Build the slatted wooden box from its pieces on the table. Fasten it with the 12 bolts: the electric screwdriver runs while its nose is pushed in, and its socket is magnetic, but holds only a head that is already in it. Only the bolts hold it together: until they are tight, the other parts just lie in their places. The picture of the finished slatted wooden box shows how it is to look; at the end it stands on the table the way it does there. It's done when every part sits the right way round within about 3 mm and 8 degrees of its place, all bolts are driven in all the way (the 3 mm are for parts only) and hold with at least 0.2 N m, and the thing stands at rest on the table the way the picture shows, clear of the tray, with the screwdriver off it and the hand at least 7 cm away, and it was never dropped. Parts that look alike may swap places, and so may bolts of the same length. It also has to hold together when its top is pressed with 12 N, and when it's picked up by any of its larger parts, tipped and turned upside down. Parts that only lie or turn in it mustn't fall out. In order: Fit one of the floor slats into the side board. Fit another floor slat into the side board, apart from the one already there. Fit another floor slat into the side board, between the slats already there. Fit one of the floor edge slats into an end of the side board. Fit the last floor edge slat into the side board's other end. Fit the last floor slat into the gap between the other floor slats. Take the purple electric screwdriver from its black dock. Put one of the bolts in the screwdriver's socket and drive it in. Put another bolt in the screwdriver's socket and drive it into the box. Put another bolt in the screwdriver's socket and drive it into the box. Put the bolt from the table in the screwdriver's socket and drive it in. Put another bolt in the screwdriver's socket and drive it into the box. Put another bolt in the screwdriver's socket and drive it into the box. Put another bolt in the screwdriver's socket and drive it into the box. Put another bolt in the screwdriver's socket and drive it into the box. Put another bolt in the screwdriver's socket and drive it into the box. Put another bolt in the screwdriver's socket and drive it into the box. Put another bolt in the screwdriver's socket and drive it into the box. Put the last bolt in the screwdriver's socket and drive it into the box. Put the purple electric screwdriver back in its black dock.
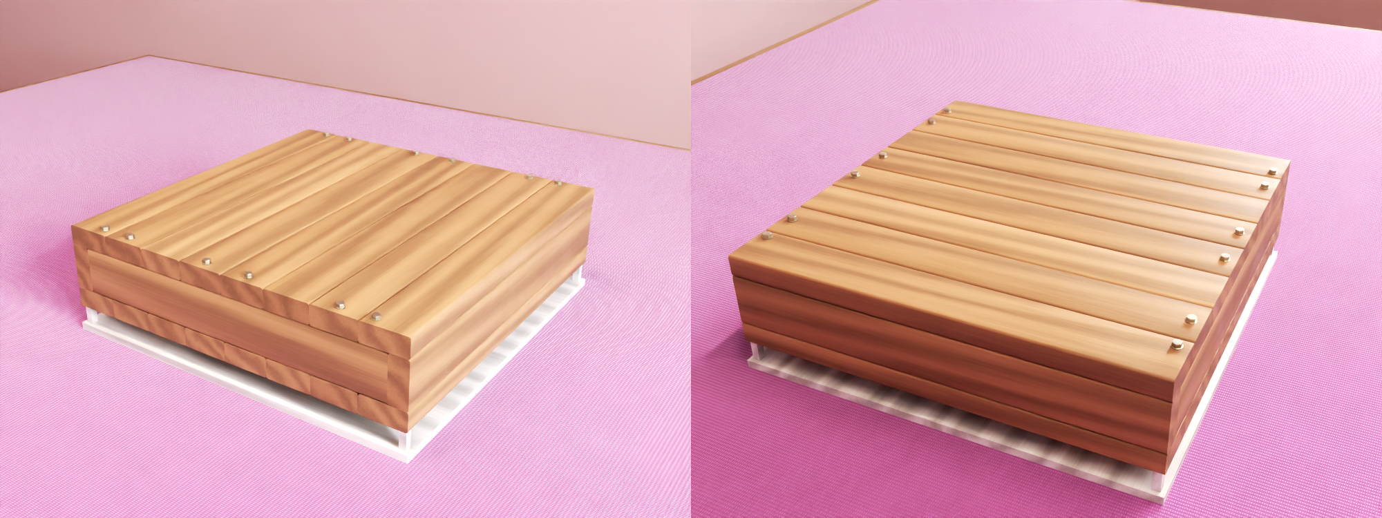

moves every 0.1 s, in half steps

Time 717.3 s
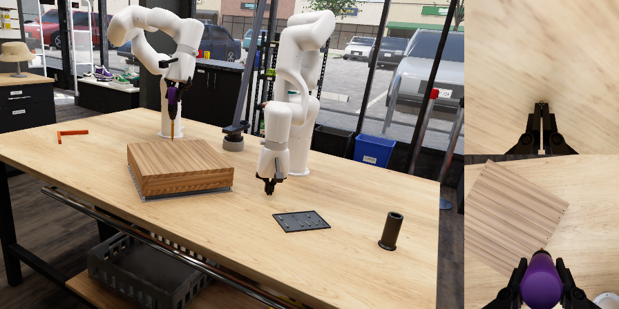C520 R452564569480593469419501558036e385509658 L545628517500600502401500489002e567491581

hold
hold
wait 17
R500500500 L500494500
R500504500 L500488500
R500510500 L499478498501496502500
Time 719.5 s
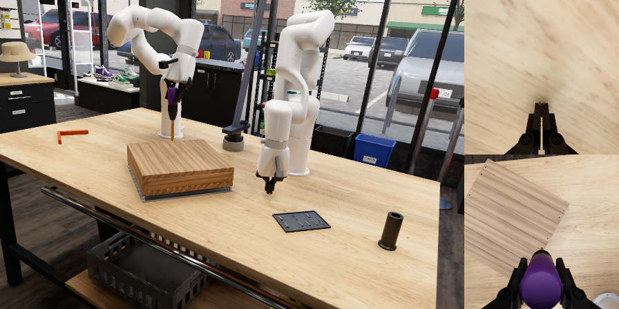C520 R452565569479593469419501558036e385509658 L546627517500600502401500489002e567491583

R500512500 L498470501502490503500
R501514502 L497466499505480504500e493510551
R499514503 L496466500507470508500
L494468501512458512500
L495474503514448515500
